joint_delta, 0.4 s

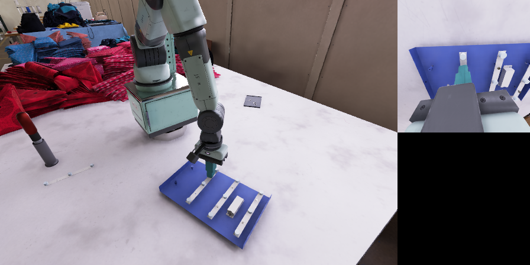R joints 10 51 13 120 -49 14 -71, 397 -24 50, 1 0 -100, 89 46 0, 0. Camera 772 -308 553, -69 44 -58, 56 83 -3

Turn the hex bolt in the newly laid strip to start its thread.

R449495438496697475769501
